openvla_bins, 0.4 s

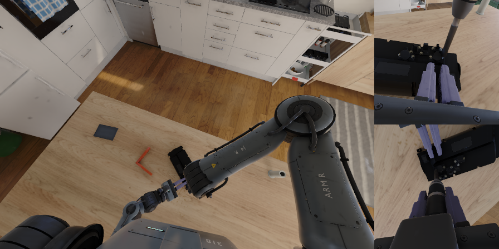R 43 271 609, -2 35 94, -37 -87 31, 30. L -19 331 723, 80 -24 55, 47 82 -33, 11. Base. Head 10 68. Camera 860, 0 -38 -93

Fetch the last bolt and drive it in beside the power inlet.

128 128 127 128 128 128 3 128 128 128 128 128 128 29 128 128 128 128 128
